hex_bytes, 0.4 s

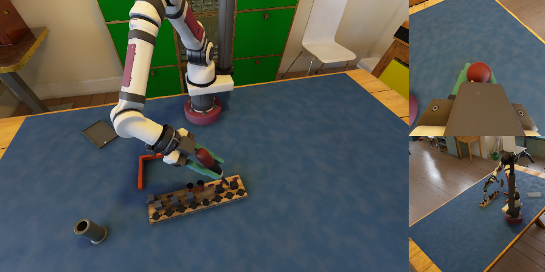R 18 432 251, 75 66 -9, -29 20 -94, 31. Camera 614, -2 77 64, 100 3 0

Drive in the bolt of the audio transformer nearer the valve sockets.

8F86D9879751561621FFB
